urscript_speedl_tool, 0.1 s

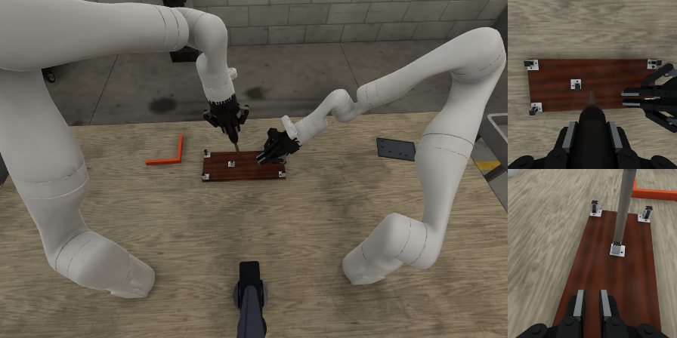R 35 737 529, -76 62 -18, -23 0 97, 13. L -72 581 534, 11 99 7, 99 -12 4, 28. Camera 813, 0 84 55, 100 0 0

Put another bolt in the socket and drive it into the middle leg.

speedl(in_tool([-0.021, 0.001, 0.094, -0.02, 0.07, 0.04]), a=5) # right
rq_move(216) # right
speedl(in_tool([0.013, -0.067, 0.052, 0.24, 0.00, -0.08]), a=5) # left
rq_move(254) # left
